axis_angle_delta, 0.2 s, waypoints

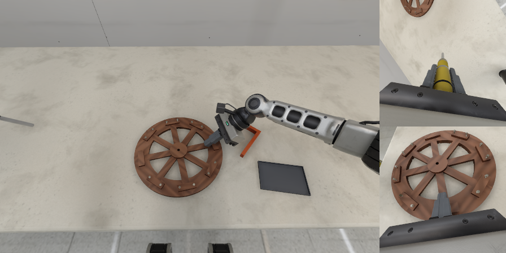R 433 -65 26, -15 66 -74, 97 23 0, 0. L 368 520 279, 35 -30 -89, -54 71 -45, 30. Base. Head 0 53. Camera 113 0 546, 60 0 -80, 0 -100 0

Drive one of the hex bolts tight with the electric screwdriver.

right position: -0.2 0.0 -0.8; rotation: -0.92 0.37 0.12 0.6
left position: 1.9 -4.7 -0.3; rotation: -0.37 -0.74 -0.56 2.7; gripper: 2.0
base: 0.0 0.0 0.0
head: -0.1 0.0
